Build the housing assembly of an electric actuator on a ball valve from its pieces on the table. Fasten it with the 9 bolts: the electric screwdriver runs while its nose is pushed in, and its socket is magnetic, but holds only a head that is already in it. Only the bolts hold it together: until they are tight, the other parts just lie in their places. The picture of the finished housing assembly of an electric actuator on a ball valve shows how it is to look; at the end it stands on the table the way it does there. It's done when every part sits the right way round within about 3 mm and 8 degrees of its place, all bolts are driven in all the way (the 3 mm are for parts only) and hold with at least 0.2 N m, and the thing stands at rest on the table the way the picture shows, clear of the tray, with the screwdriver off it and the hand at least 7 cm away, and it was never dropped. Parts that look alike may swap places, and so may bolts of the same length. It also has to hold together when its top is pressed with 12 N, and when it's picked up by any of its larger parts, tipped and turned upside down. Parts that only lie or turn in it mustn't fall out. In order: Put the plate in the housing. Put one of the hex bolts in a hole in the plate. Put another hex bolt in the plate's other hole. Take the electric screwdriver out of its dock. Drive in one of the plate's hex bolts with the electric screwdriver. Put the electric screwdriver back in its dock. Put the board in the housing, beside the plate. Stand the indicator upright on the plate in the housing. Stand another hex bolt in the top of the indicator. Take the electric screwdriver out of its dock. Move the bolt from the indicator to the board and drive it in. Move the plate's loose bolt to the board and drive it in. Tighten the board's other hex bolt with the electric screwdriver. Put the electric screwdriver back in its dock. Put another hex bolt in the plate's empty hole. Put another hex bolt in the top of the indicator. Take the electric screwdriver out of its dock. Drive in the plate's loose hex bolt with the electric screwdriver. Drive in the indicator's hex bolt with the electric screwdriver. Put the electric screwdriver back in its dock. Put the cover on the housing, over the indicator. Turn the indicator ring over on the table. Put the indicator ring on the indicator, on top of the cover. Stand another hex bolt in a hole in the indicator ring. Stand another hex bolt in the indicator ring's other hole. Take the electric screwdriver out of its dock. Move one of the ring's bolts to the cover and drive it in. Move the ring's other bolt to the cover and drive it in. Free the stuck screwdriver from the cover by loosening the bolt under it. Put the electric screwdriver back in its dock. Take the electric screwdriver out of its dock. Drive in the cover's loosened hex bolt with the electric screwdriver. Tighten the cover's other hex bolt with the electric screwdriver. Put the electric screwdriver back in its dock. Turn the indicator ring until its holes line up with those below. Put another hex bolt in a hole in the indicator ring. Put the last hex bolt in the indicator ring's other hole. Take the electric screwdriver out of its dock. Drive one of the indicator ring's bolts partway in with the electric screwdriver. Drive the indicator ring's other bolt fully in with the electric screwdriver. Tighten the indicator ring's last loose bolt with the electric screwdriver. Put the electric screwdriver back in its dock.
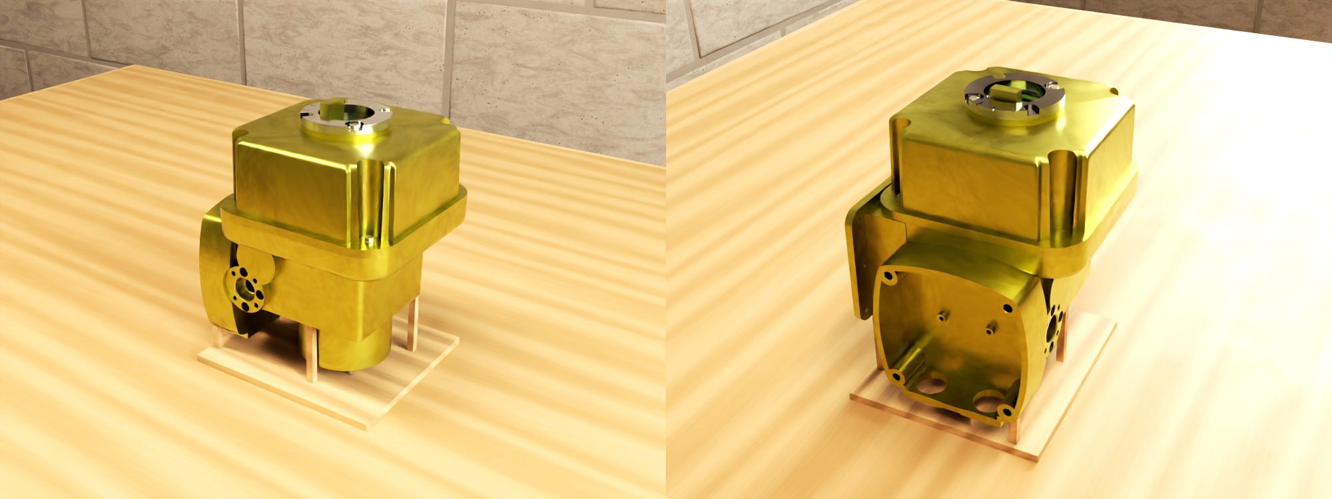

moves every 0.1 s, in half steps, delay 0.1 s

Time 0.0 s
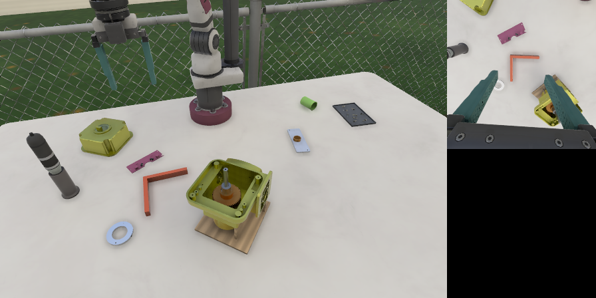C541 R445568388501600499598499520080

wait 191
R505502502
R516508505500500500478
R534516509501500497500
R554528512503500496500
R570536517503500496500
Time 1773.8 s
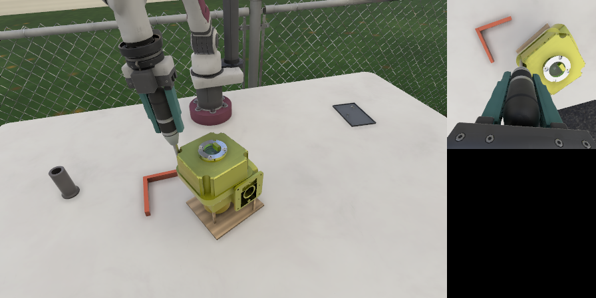C541 R469578356510600500599490486036

R500500500498500501490
hold
hold
hold
hold
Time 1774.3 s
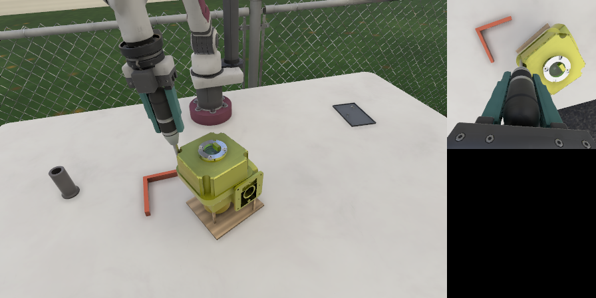C541 R470578356510600500599491486036

hold
hold
hold
hold
hold
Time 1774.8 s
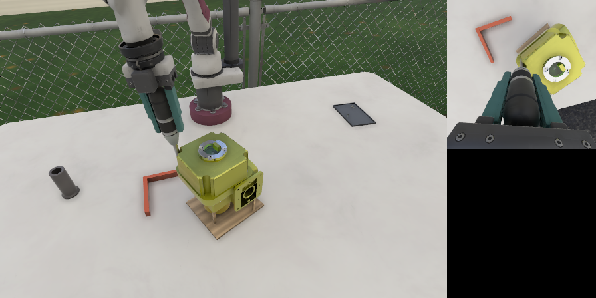C541 R470578356510600500599490486036

hold
hold
hold
hold
hold
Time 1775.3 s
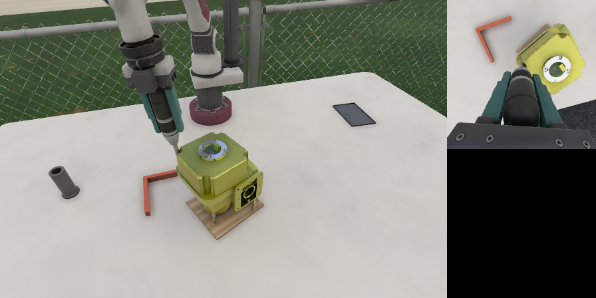C541 R470578356510600500599491486036

R500498500
R499496498
hold
R500494500
hold
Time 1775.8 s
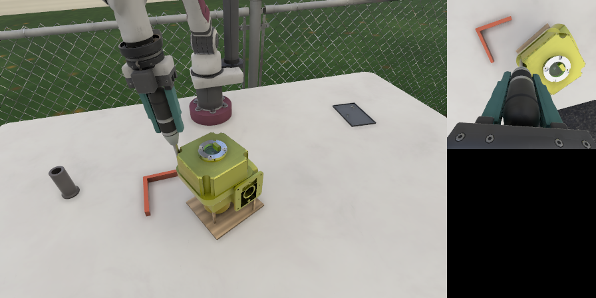C541 R469578356510600500599491486036

hold
hold
hold
R499494498500500500500
hold
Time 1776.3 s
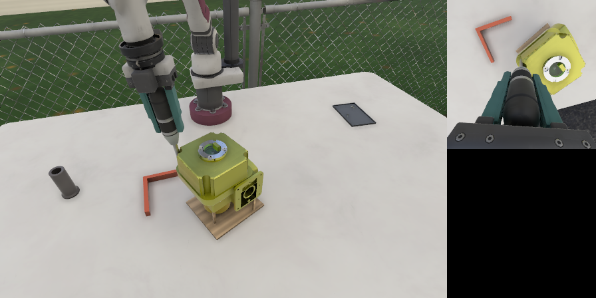C541 R470578356509600500599491486036

hold
R500494500
hold
hold
hold
